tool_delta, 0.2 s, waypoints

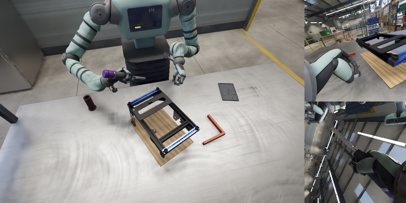R -103 454 492, 75 -4 -66, 47 -67 57, 0, tips 31 55 85, 16 28 62, 4 27 62. L 106 609 617, -37 82 -44, -56 18 81, 0, tips 15 -35 89, 16 -46 91, 6 -37 56. Base. Camera 744, -3 77 64, 100 4 0

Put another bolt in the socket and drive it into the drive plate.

R521492485502494521500t498507496i502509481m500513485 L555542514500500500500t499498500i500502499m500500499 B500499500
